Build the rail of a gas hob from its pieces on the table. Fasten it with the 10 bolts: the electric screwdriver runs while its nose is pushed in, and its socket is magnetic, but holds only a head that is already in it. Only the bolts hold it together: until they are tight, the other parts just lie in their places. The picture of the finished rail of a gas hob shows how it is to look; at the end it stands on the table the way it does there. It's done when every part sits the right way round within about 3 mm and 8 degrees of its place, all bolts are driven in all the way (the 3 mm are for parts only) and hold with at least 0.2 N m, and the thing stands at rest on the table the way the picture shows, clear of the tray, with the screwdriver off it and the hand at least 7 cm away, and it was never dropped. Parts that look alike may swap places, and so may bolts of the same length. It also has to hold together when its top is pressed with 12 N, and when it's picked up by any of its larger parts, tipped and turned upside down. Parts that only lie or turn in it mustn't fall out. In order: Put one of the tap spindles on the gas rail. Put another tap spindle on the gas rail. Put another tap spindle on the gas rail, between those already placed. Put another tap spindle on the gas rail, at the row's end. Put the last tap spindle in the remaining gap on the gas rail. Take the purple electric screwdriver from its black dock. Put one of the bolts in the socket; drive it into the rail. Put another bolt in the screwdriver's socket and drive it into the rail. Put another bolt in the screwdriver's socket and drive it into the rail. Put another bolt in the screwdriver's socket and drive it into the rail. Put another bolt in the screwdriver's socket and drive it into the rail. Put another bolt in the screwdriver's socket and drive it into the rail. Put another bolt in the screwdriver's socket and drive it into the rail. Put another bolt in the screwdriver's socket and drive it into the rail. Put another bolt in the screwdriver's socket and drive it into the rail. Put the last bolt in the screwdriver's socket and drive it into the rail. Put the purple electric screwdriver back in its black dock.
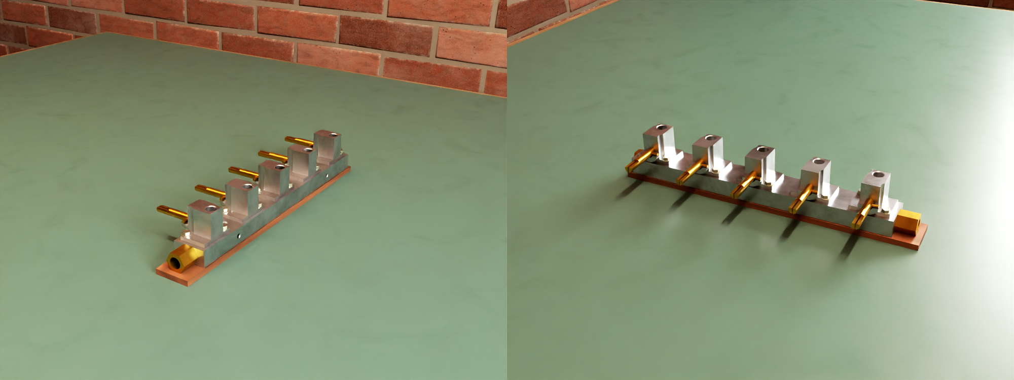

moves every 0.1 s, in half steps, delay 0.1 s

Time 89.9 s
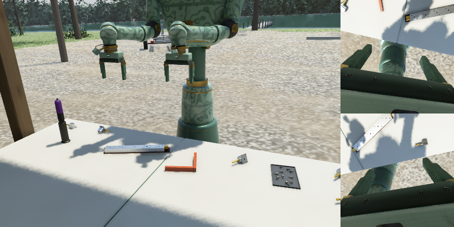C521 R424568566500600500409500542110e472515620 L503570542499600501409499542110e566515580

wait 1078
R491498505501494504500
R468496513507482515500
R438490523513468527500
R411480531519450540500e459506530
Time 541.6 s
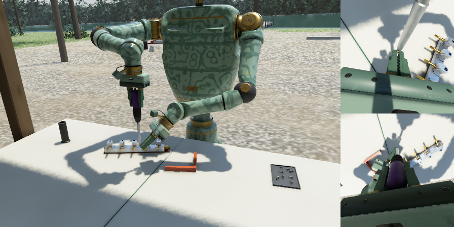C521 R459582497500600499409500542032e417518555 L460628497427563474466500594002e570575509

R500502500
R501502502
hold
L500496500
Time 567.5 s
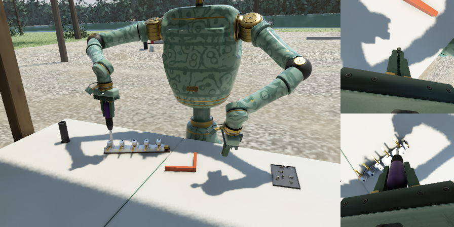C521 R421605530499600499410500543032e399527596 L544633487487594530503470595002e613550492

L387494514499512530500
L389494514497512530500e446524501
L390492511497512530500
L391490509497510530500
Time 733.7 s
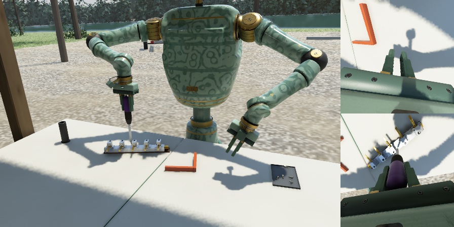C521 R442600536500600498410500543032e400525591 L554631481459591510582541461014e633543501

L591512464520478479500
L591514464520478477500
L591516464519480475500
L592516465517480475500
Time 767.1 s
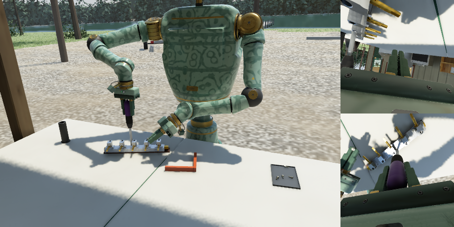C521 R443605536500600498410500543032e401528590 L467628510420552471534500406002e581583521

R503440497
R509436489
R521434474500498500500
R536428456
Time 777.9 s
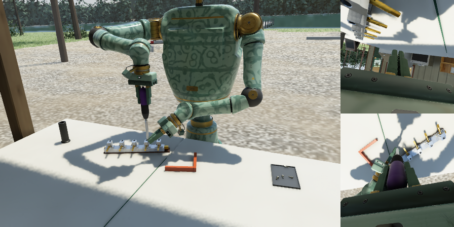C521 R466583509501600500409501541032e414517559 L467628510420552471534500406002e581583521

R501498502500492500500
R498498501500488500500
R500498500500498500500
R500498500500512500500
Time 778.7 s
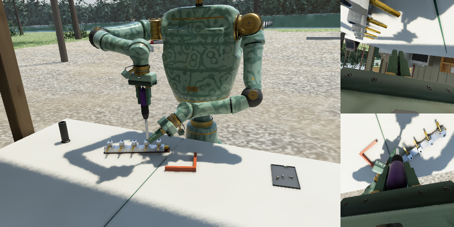C521 R466584509501600500411500546032e414518559 L467628510420552471534500406002e581584521

R501498502500490500500 L503500501
hold
hold
hold
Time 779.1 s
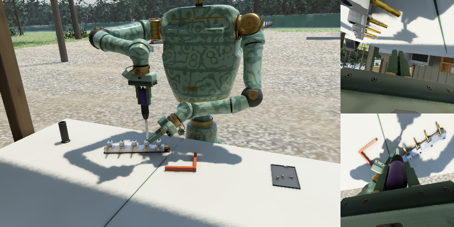C521 R466584509501600500409501541032e414519559 L467628510420552471534500406002e582584521

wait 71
L500500500500500500515
L500500500500500500508
hold
hold
hold
hold
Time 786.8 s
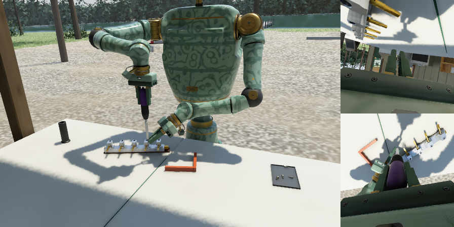C521 R466584509501600500409500541032e414519559 L467628510420552471534500406011e581584521

R500496500 L503496503
R500490500 L513490506e515502506
R501482502 L527486506504498499500
R501478502 L549480501515496499500
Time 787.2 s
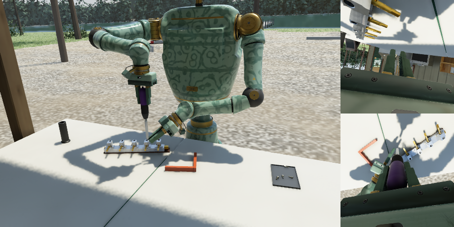C521 R465583509501600500409500541032e414518559 L468628510420553471534500406010e583584521

R497480505 L565480493525492498504
R488484521498500501500 L575484486531490498500
R472492543 L578486481535488497500
R459510566 L576488481535488497500
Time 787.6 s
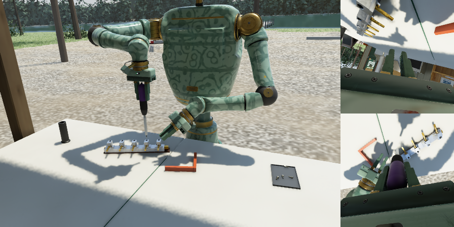C521 R464580512500600499409501541032e413516561 L484624508423559477540518410014e595581517

R450530578500500500500 L575492479532486496500
R450552573499500503500 L577494477532486494500
R460562557 L578496476534486493500e563458479
R478558530 L578498474534484495500
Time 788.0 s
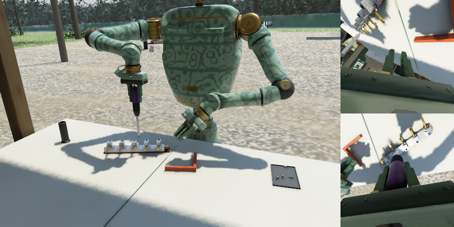C521 R454586526500600498409501541032e404520577 L498622505426566484548534420014e610573511

R490548509 L578498474534484493500
R496534501 L577498472531484492500
R498522501 L578500474531482492500
R501512502 L578502476531482492500
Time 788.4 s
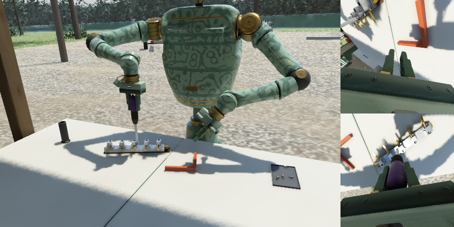C521 R451598530499600499409500541032e403526581 L517622498432573493561551439014e622563507

R501506502 L576502475530482490500
L578504474530482490500
L576504475528482491500
L578506474528482489500
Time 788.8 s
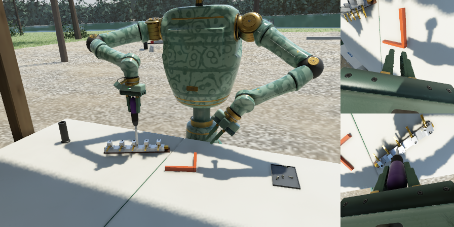C521 R451600530499600498409500541032e403527581 L534622493437578501572558461014e632551505

L575506473527480487500
L576508475527480487500
L577510477527480487500
L576512475527480487500
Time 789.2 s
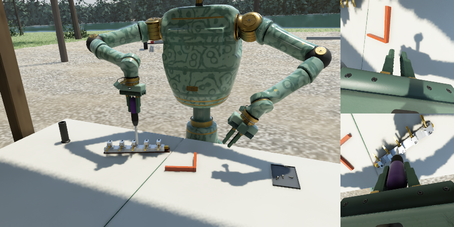C521 R451600530499600498409500541032e403527581 L551624487444582508581557485014e638542505

L575512473525480486500
L575512473525478486500
L576514475524478484500
L577518477523480482500
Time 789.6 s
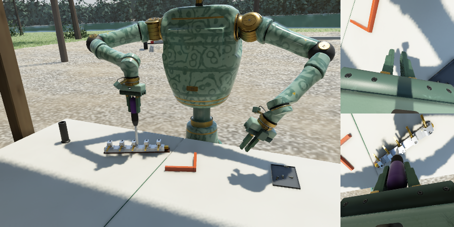C521 R451600530499600498409500541032e403527581 L567627481451586516587548509014e641538507

L577518477523480482500
L577520477523478482500
L577522477521478480500
L576524475521478480500
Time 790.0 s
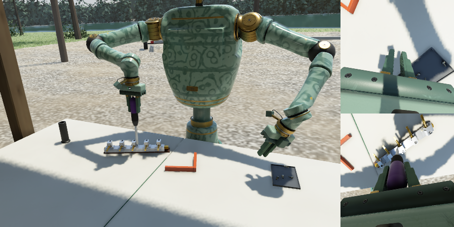C521 R451600530499600498409500541032e403527581 L582630477458588523589535527014e642538507

L574528476521478480500
R500498500 L571534479520478479500
L565538481518480477500
L555540482515482480500
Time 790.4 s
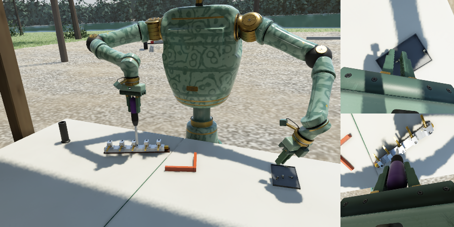C521 R451600530499600498409500541032e403527581 L600637471468589532586514549014e638541505

L540538487511486484500
L523532494506492487500
L508522497504496492500
L502514499
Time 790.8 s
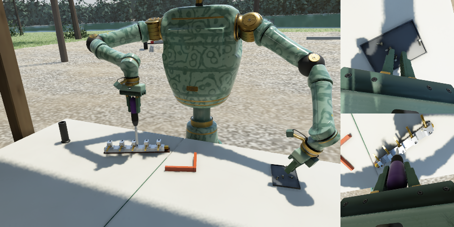C521 R451600530499600498409500541032e403527581 L607645469473589537582501557014e631548502

L500508500499500498500
hold
hold
hold
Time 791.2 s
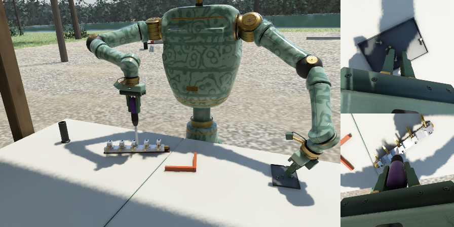C521 R451600530499600498409500541032e403527581 L607646468474589537582500557014e629550501

hold
hold
hold
hold
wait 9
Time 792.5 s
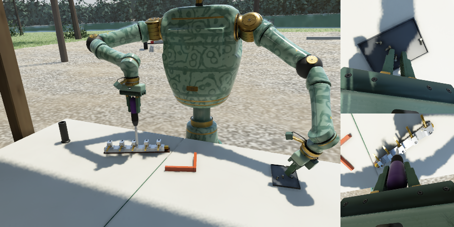C521 R451600530499600498409500541032e403527581 L607646468474589537582500557014e629550501

hold
hold
hold
hold
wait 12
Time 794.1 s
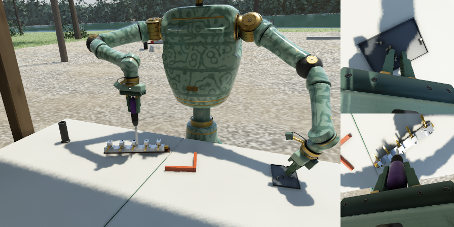C521 R451600530499600498409500541032e403527581 L607646468474589537582500557014e629550501

hold
hold
hold
hold
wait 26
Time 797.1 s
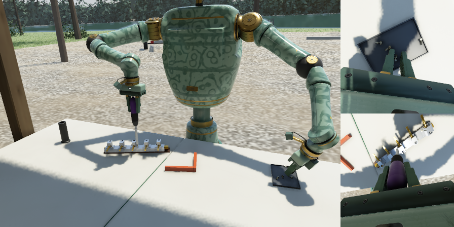C521 R451600530499600498409500541032e403527581 L607646468474589537582500557014e629550501

hold
hold
hold
hold
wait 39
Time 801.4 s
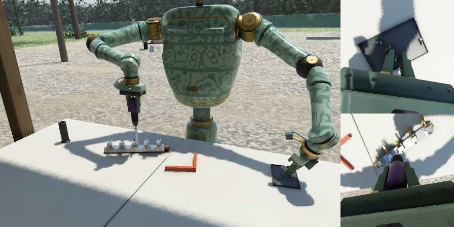C521 R451600530499600498409500541032e403527581 L607646468474589537582500557014e629550501

hold
hold
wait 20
L500500500500500500496
R500500500 L500502500
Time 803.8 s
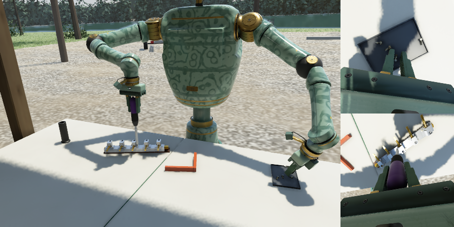C521 R451600530499600498409500541032e403527581 L607646468474589537582500557014e629550501

R498504501 L500506500
R498504501 L503510501
R497502499 L503510501
R502500499 L501508502
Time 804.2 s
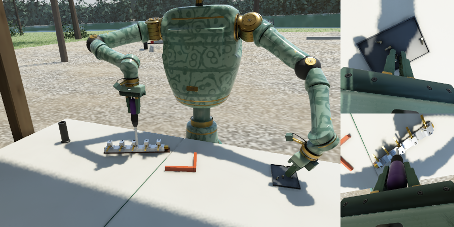C521 R450601530499600499409500541032e403528581 L607648468474589537582500557010e628551501

R505498503 L500508500
R501498504 L500506500
R497498505 L501504502500498500489
R496498501499500498500
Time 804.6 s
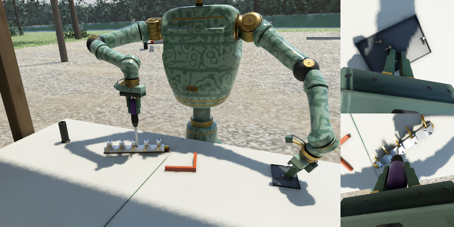C521 R450601530499600498409500541032e403528581 L607650468474589537582500557007e626552501

R499500496
hold
R502500499
R503498501
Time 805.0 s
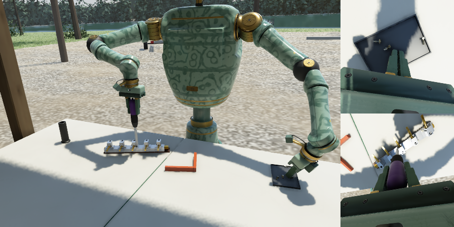C521 R450602530500600499409500541032e403528582 L607650469474589537582500558002e626552501

R503498501498500501500
hold
hold
hold
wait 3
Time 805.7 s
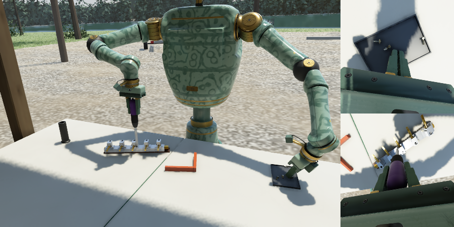C521 R450602530499600498409500541032e403528581 L607650469474589537582500558002e626552501

hold
hold
hold
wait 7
L498500501
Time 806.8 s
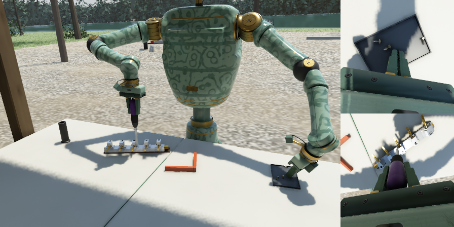C521 R450602530499600498409500541032e403528581 L607650469474589537582500558002e626552501

R500504500 L498490501
R500512500 L496476501498502501500e520474498
R501512502 L477462508492510509500
R501508502 L454454513487518517500
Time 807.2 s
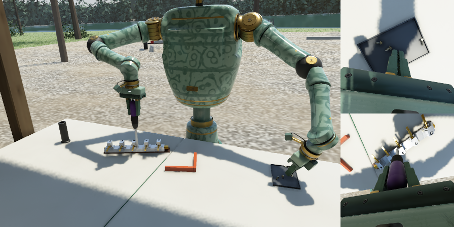C521 R450603530499600498409500541032e403529581 L606646469474590536582501557002e628550501

L435458519484522520500
R500506500 L425470523482524521500
R500506500 L422478524482524521500
L420482524480522521500
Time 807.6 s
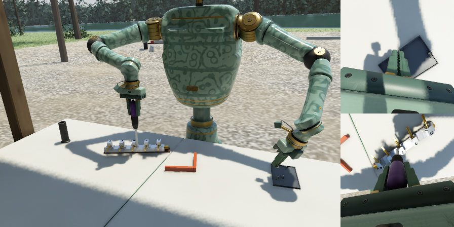C521 R451604530499600498409500541032e404529581 L594639472468590530589517543002e636543504

L420484524479522520500
R500506500 L418486525478524518500
L417490523478524518500e494504496
L419492523478522516500
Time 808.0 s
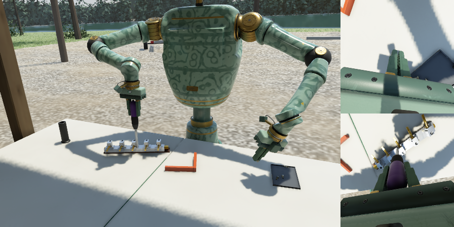C521 R451604530499600498409500541032e404529581 L574636478459589521591537520002e638542505

R500506500 L420490524476522516500
L418490525476524516500
R500506500 L418490525475524514500
R498508501 L419492523475522513500
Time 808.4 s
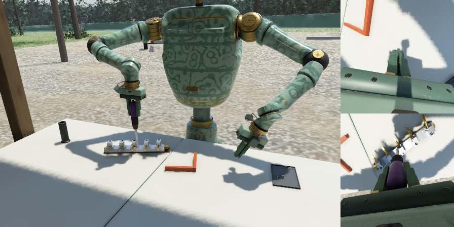C521 R451604530499600498409500541032e404530581 L557634484452587514587549496002e636545504

L418494525475522513500
L418494527475522513500
R501506502 L420492524474522511500
L422494524474520511500
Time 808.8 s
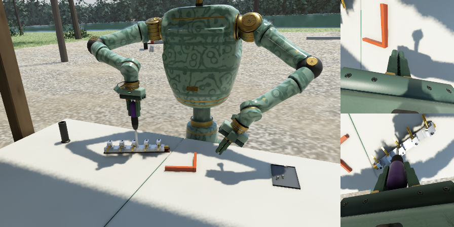C521 R450604530499600498409500541032e404530581 L539633489446584506580554472002e630551503

R500508500 L420494524472520511500
L420494524472520509500
L419494523471520508500
L418494521471520508500
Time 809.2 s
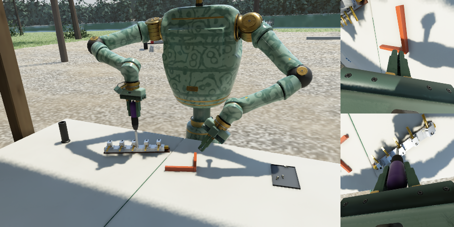C521 R451605530499600498409500541032e404530581 L521632494440580498569551449002e622559503

L419494523471520508500
L420494524469520508500
L420494524468520506500
L422496524470518506500
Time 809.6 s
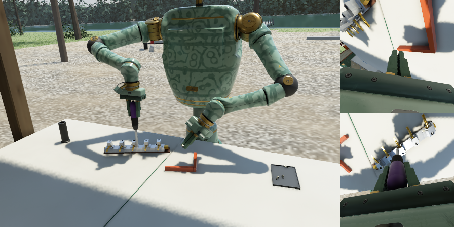C521 R450605530499600498409500541032e404530581 L503631499435575490557540428002e610568505

L422496526470518506500
L422494526468518504500
L422494526467516502500
L424496525469516502500
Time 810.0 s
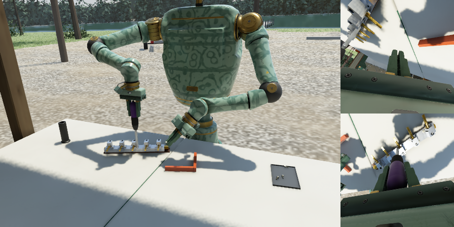C521 R450605530499600498408500540032e404530581 L486630504430570482545523414002e596575508

L432496523472514503500e442520528
L440496518475512502500
L454498513482508502500
L467498509485506501500
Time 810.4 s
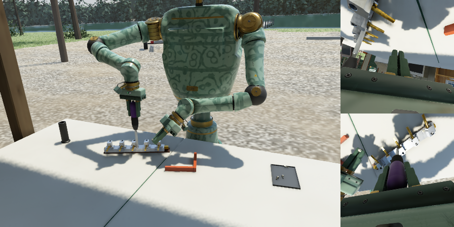C521 R450605530499600498409500541032e404530581 L472629509427564476536506407002e583579513

L481498506490504501500
L489498504494502500500
L494500502
hold
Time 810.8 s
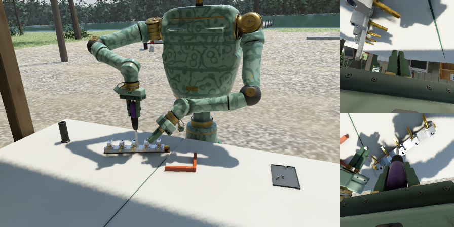C521 R450605530499600498409500541032e404530581 L467629510427563474533500406002e578580515

hold
hold
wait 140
R501494502
R503464501
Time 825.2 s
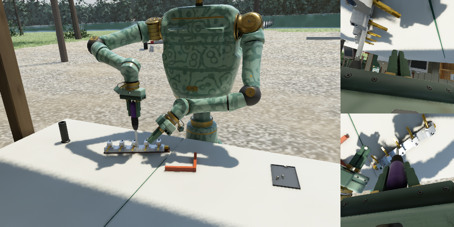C521 R450605530499600498409500541032e404530581 L467629510427563474534500406002e578580515

R503444501
R505440496
R510444486499500498500
R518438471501500497500
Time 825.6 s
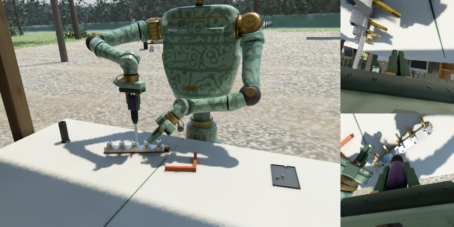C521 R451596530500600498409501541032e403525582 L467629510427563474534500406002e578580515

R523432461
R529432453501502497500
R533438447
R536446444499500498500
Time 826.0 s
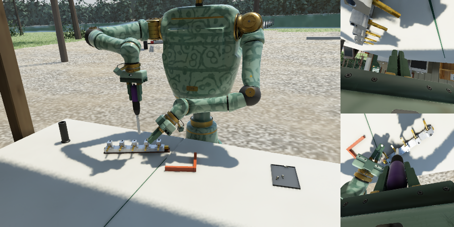C521 R456582522501600499409502542032e405517573 L467629510427563474534500406002e578580515

R535464446499500498500
R528494457
R520516472499500498500
R509522489
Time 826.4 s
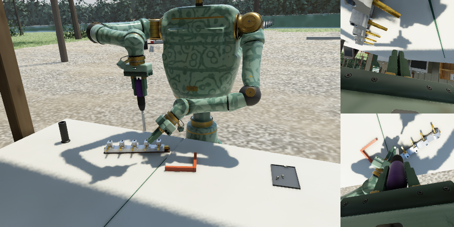C521 R463575510503600499409503542032e412513562 L467629510427563474534500406002e578580515

R502518499
R501510502
R503504501
hold
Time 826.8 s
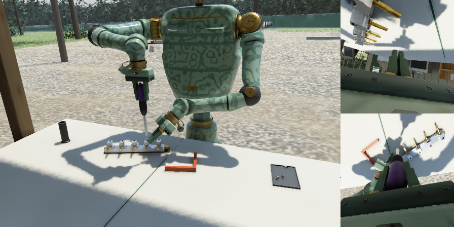C521 R464579509503600499409504542032e413516561 L467629510427563474534500406002e578580515

hold
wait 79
R499500503
R501506508
R501510510
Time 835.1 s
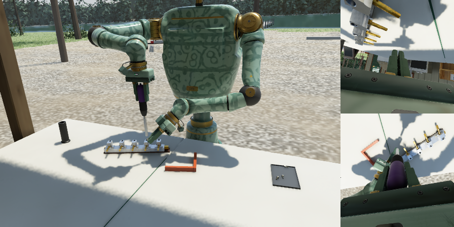C521 R464580509503600499409503542032e413516561 L467629510427563474534500406002e578580515

R502510506
R501508502
R501506502
R501504502
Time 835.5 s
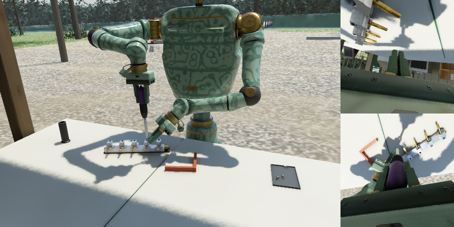C521 R464583510503600499409503542032e412518561 L467629510427563474534500406002e578580515

R503502501 L501498502
hold
hold
R501498502500498500500
R498500501500490500500
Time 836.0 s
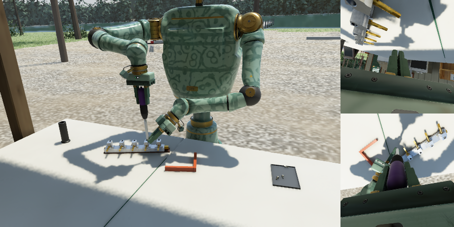C521 R464584510503600499409503542032e412518561 L467629510427563474534500406002e578580515

hold
R500498500501504502500
R502498499501514502500
R502500499501518502500
